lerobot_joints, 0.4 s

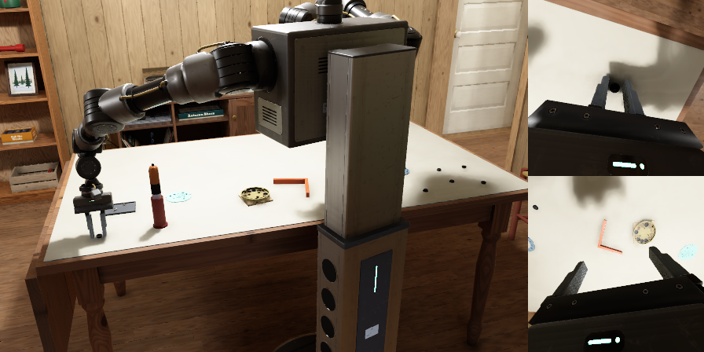R joints 107 14 -96 131 -78 11 -153, 375 -94 1080, 0 0 -100, 0 100 0, 110. L joints 67 48 -107 49 -69 7 81, 442 575 778, -25 6 -97, 24 97 0, 26. Torso joints 817. Base. Camera -957 744 1509, 81 -44 -39, -49 -87 -3
{"right_j1.pos": 106.7, "right_j2.pos": 13.8, "right_j3.pos": -95.8, "right_j4.pos": 130.8, "right_j5.pos": -78.0, "right_j6.pos": 10.8, "right_j7.pos": -152.7, "right_grip.pos": 100, "left_j1.pos": 66.8, "left_j2.pos": 47.7, "left_j3.pos": -106.8, "left_j4.pos": 49.5, "left_j5.pos": -68.6, "left_j6.pos": 6.8, "left_j7.pos": 81.3, "left_grip.pos": 23, "t1.pos": 816.7, "forward.pos": 0.0, "left.pos": 0.0, "turn_left.pos": 0.0}

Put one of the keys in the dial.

{"right_j1.pos": 106.7, "right_j2.pos": 13.8, "right_j3.pos": -95.8, "right_j4.pos": 130.8, "right_j5.pos": -78.0, "right_j6.pos": 10.8, "right_j7.pos": -152.6, "right_grip.pos": 100, "left_j1.pos": 66.9, "left_j2.pos": 47.4, "left_j3.pos": -106.9, "left_j4.pos": 49.3, "left_j5.pos": -68.9, "left_j6.pos": 6.7, "left_j7.pos": 81.3, "left_grip.pos": 11, "t1.pos": 816.6, "forward.pos": 0.0, "left.pos": 0.0, "turn_left.pos": 0.0}
